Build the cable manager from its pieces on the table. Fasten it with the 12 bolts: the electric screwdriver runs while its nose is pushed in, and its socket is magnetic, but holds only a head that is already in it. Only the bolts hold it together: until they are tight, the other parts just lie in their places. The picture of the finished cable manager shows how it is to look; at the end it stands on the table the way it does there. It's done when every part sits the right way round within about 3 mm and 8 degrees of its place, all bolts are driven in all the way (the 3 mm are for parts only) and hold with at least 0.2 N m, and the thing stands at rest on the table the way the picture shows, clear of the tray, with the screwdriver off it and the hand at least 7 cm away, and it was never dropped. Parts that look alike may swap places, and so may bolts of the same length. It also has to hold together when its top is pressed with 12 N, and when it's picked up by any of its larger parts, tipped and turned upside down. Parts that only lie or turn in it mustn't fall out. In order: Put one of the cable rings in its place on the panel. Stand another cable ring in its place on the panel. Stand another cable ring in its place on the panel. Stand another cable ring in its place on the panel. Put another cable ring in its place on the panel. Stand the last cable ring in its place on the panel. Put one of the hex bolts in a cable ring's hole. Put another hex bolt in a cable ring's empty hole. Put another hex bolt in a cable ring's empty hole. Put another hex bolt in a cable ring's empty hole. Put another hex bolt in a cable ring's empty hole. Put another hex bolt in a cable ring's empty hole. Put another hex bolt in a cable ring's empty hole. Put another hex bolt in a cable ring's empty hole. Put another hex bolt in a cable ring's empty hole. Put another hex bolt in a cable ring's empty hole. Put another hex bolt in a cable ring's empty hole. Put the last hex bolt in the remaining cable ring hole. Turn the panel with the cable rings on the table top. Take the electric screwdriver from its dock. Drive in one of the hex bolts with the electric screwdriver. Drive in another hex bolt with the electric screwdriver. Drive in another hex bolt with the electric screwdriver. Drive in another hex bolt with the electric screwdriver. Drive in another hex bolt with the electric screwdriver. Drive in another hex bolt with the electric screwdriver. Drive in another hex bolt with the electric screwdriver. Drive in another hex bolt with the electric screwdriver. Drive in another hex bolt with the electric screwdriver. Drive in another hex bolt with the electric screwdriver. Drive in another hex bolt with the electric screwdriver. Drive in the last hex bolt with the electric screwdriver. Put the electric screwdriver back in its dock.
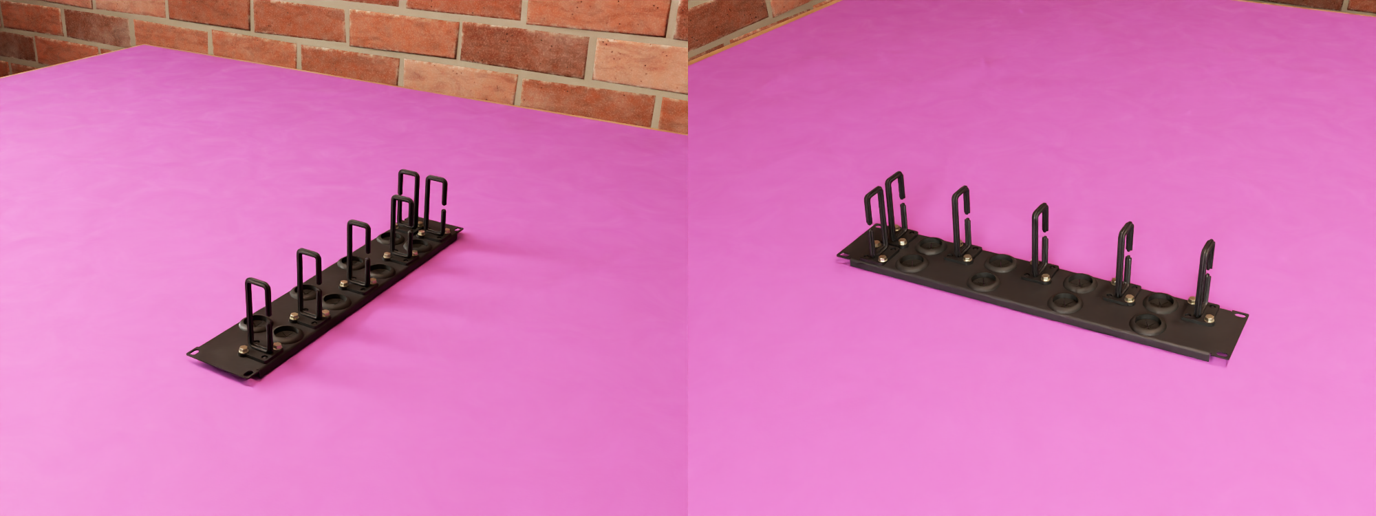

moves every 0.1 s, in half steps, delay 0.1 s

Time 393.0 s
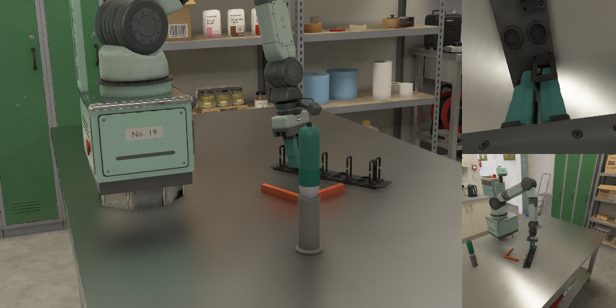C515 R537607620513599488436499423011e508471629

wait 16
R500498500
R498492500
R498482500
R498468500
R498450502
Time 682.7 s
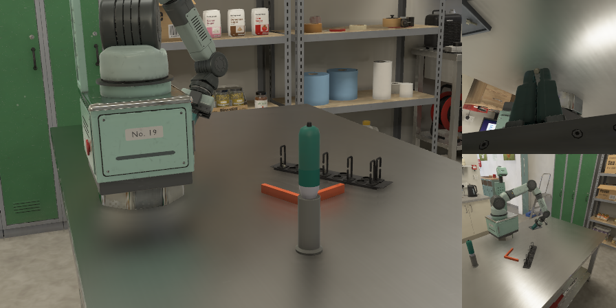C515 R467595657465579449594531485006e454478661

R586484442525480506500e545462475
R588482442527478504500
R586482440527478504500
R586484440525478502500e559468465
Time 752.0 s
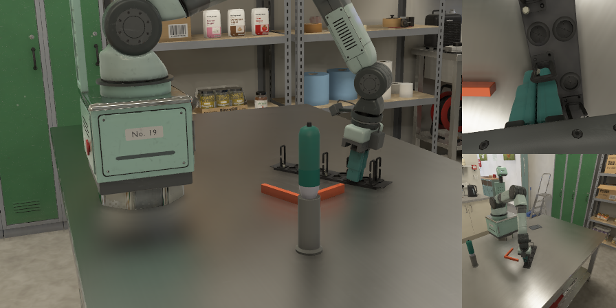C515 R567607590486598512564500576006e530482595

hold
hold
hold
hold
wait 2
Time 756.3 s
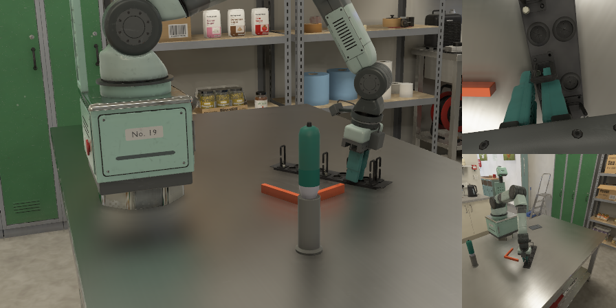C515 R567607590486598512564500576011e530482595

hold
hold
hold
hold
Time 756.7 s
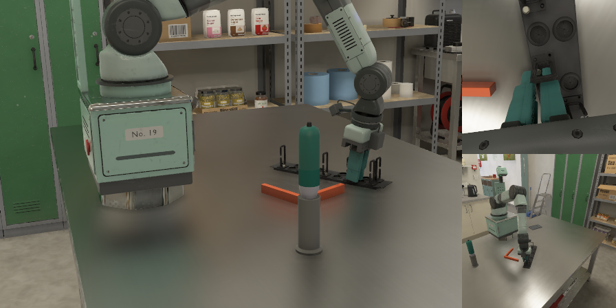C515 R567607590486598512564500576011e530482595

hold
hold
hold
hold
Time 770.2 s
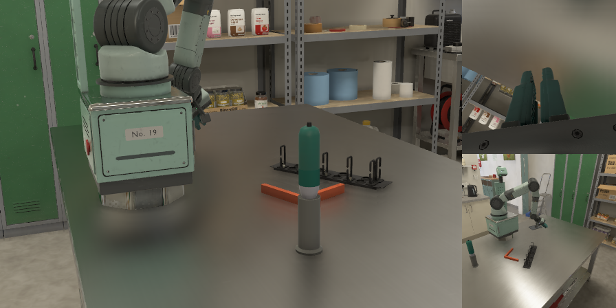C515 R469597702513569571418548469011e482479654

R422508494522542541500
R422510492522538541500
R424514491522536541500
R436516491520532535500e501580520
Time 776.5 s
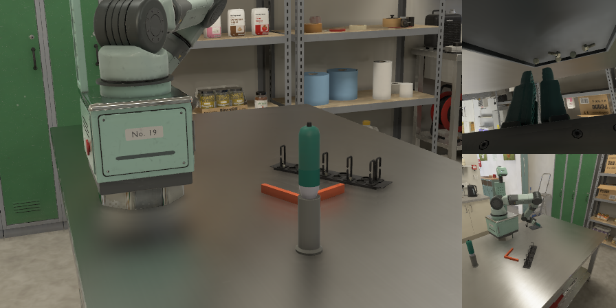C515 R441605698518556581402500521011e480508662

R500512498
R500508498
hold
hold
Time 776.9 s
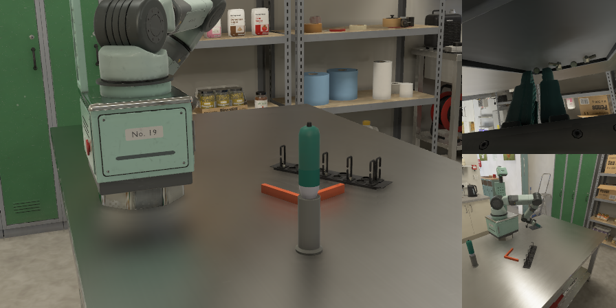C515 R440607698518556581402500521011e480510663

R502502500500500500489
hold
hold
hold
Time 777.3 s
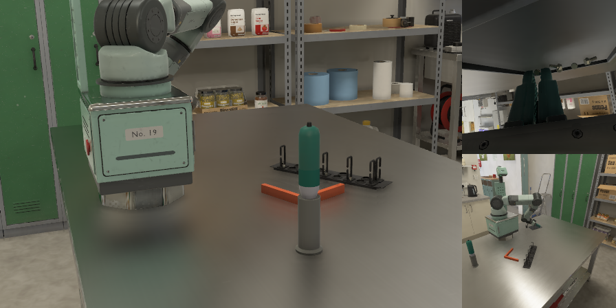C515 R440607698518556581402500521006e480510663

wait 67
R500500500
R502496500
R508492497
R519484495495496497500
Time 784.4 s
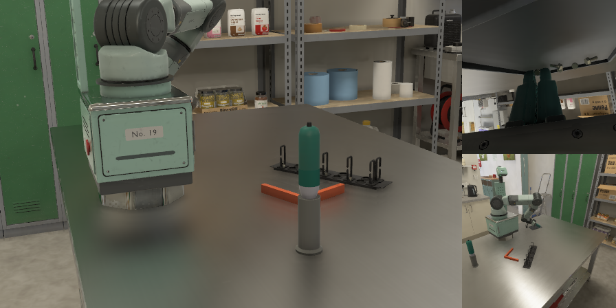C515 R441606698518556581402500521006e480509662

R537478490489494494500
R556474485482492491500
R574474481480492487500e543420463
R587476475476488485500
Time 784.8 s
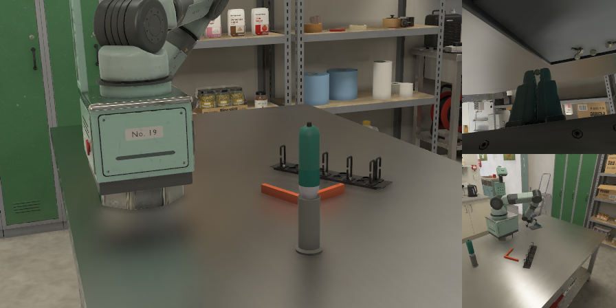C515 R448602696517561577402505517006e485500659

R591482470474486488500
R596482465474486488500
R593482460474486488500
R592482454476486487500
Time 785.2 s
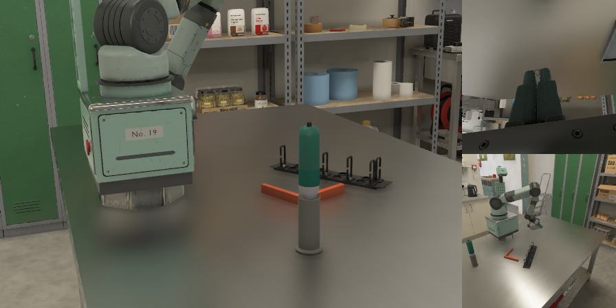C515 R467598690516573567402517506006e493482649

R587486444476488489500
R580488439478488491500
R577488436479488493500e524456444
R577486434479486493500
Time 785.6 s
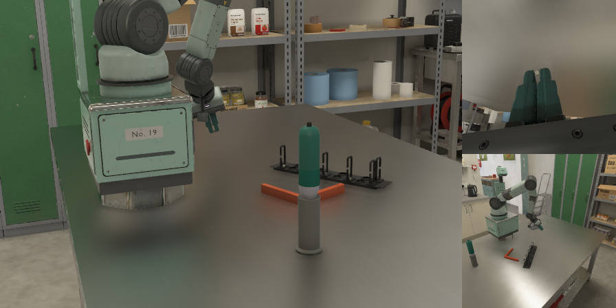C515 R486595678517582555404525492006e498468637

R581484431479486493500
R578482428479486493500
R573484422479484493500
R565486421479484493500
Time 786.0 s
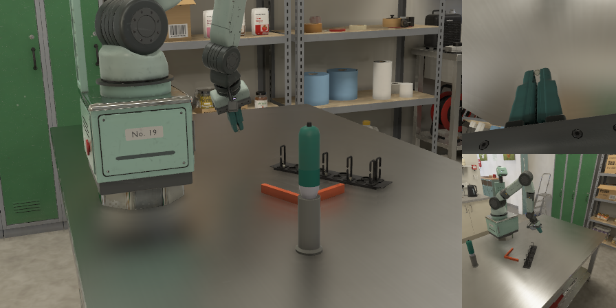C515 R505591661515589542407528476006e502457621

R563486420477484493500
R561486420475482494500
R562486416475482496500
R562486414477482495500
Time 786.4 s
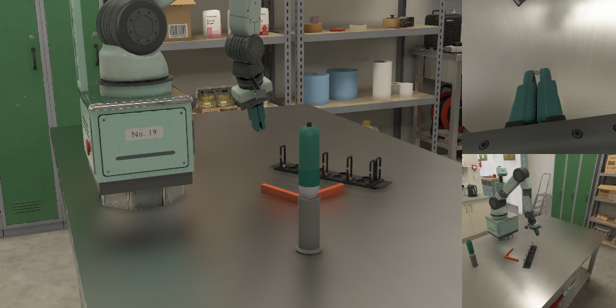C515 R517588646515594530412527461006e502453614

R562484416477482497500
R566482417475482498500
R573482418475482498500
R575484424476482500500
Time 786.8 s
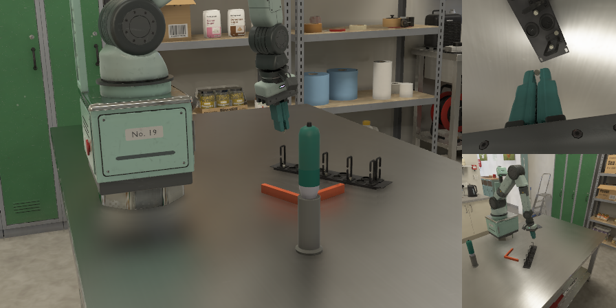C515 R530585628514598515419520445006e504449604

R582484425476480500500
R581488433476480500500e520510475
R580492437478482501500
R567504445480484501500
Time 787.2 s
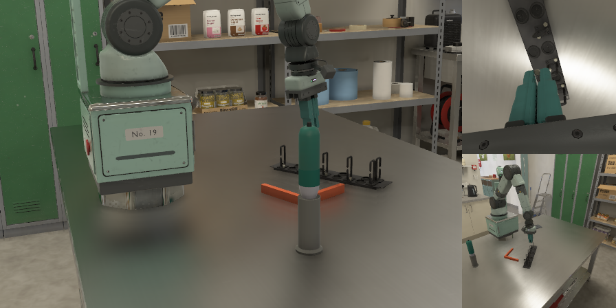C515 R550581610513599498429508430006e510451594

R550518456484488500500
R538538468490492500500
R523554480494496501500
R515568490
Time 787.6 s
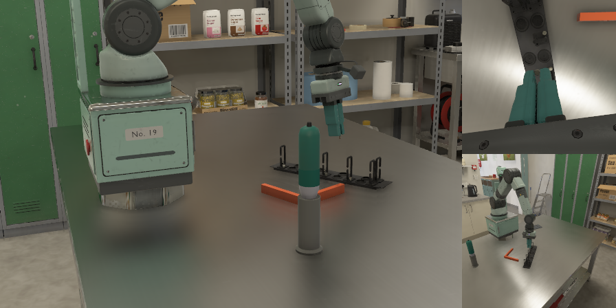C515 R560587601512599489435500424006e517459594

R509576495
R503566495
R501550496
R501532496
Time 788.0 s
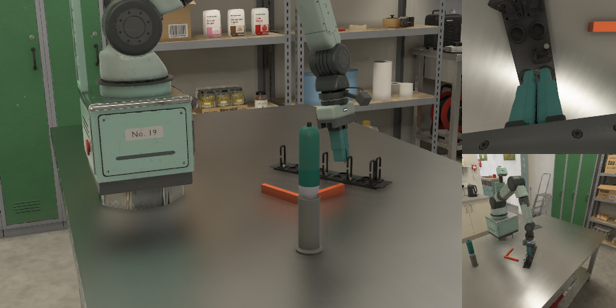C515 R561601600512599488435499424006e523469598

R502518498
R502508500
hold
hold
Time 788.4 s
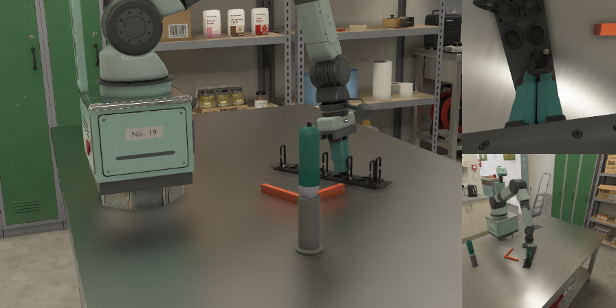C515 R562605600512599488435499424006e524472599

hold
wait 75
R502504500
R504508497
R504508497
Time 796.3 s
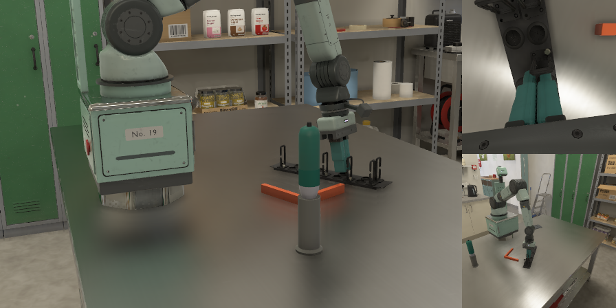C515 R562605600512599488435499424006e525472599

R504506497
hold
R500504500
R500504500
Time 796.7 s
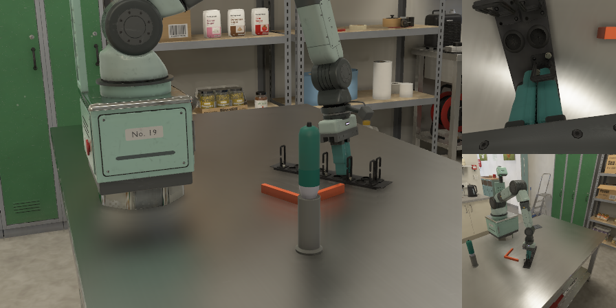C515 R562606599512599488435499424006e525473599

hold
hold
R502504500
hold
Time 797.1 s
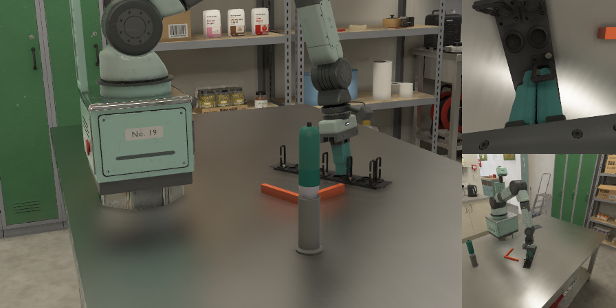C515 R562606599512599488435499424006e525473599

R502502498
hold
R502498500
hold
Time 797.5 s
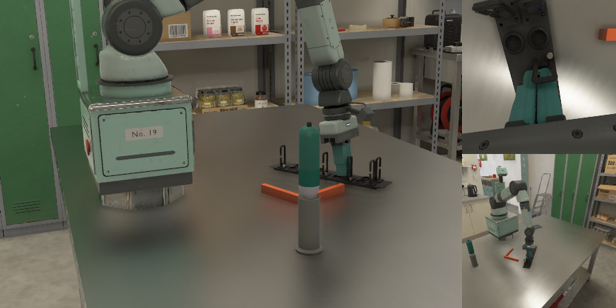C515 R563607599512599488435499424006e525473598

R500500500
R500502500
hold
R498502500
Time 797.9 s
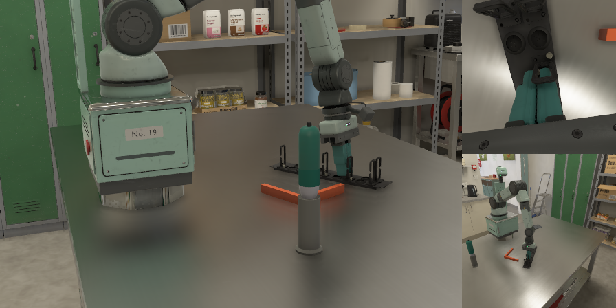C515 R563607599512599488435499424006e525474598

hold
hold
hold
hold
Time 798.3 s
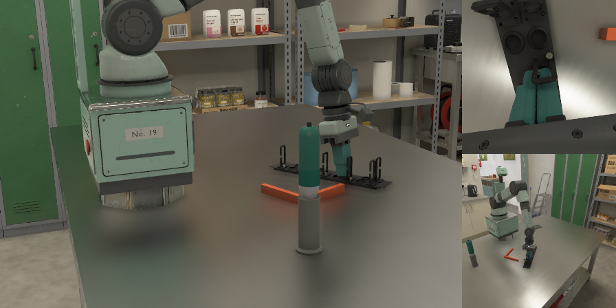C515 R563607599512599488435499424006e525474599

hold
hold
hold
hold
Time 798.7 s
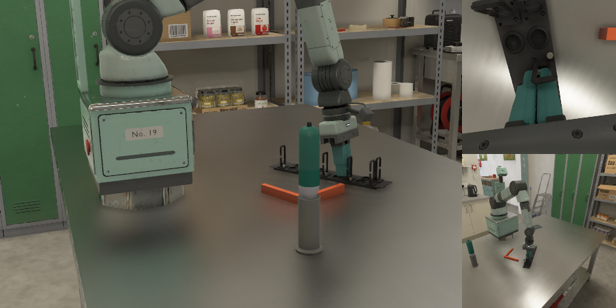C515 R563607599512599488435499424006e525474599

hold
hold
hold
hold
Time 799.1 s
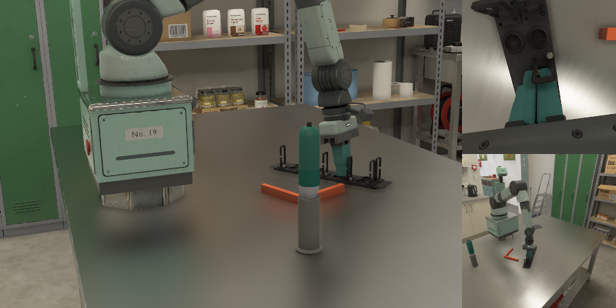C515 R563607599512599488435499424006e525474599

hold
hold
hold
hold
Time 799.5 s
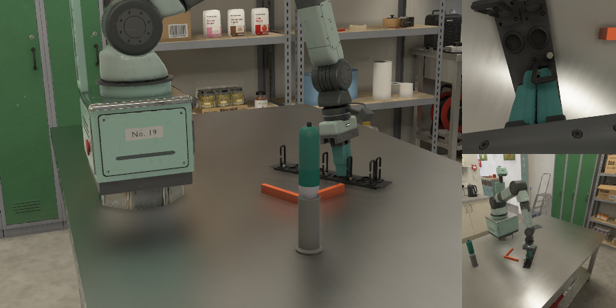C515 R563607599512599488435499424006e525474599

hold
hold
hold
hold
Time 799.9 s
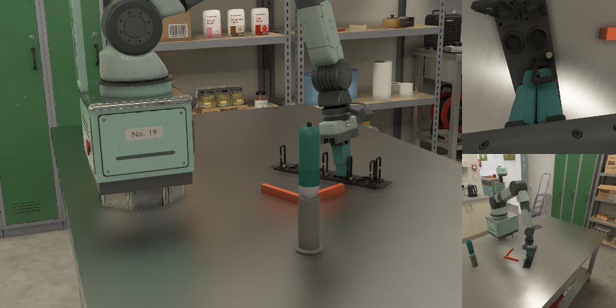C515 R563607599512599488435499424006e525474599

hold
hold
hold
hold
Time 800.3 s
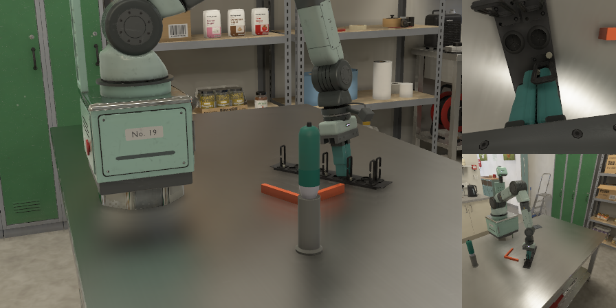C515 R563607599512599488435499424006e525474599

hold
hold
hold
hold
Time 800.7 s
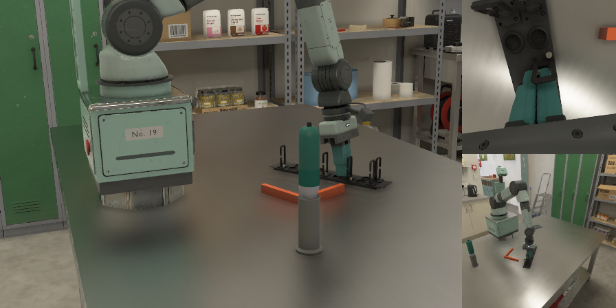C515 R563607599512599488435499424006e525474599

hold
hold
hold
hold
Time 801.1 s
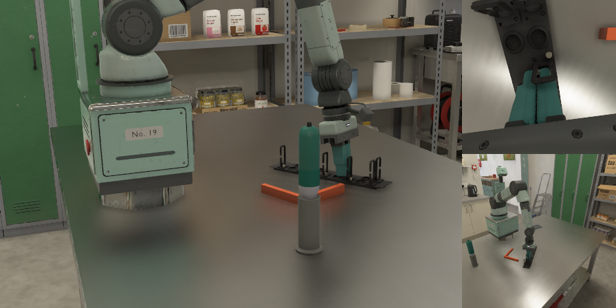C515 R563607599512599488435499424006e525474599

hold
hold
hold
hold
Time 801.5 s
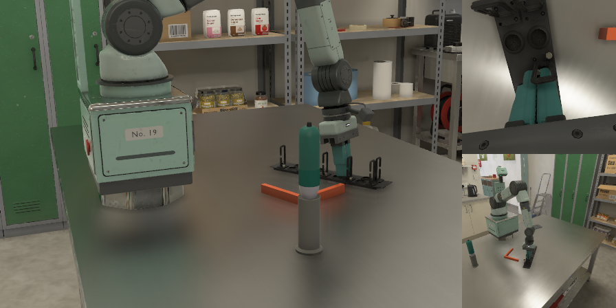C515 R563607599512599488435499424006e525474599

hold
hold
hold
hold
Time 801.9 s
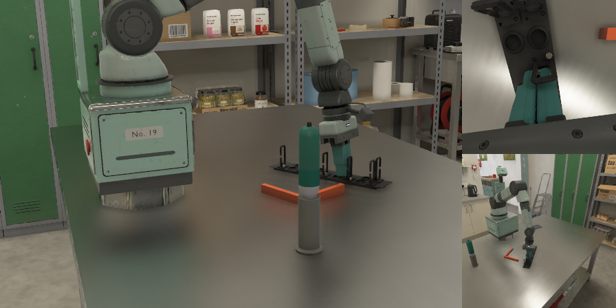C515 R563607599512599488435499424006e525474599

R500500500500498500515
R500500500500498500505
hold
hold
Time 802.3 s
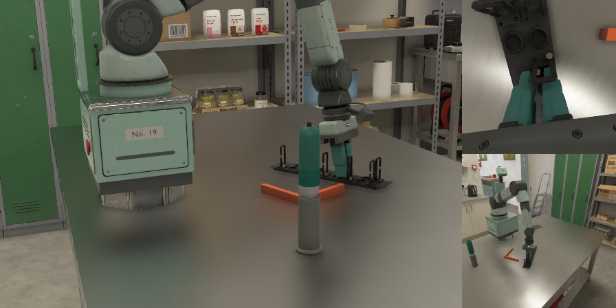C515 R563607599512599488436499423021e525474599

hold
hold
hold
hold
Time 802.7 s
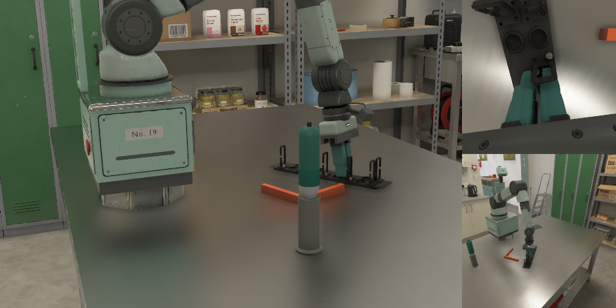C515 R563607599512599488436499423011e525474599

hold
hold
hold
hold
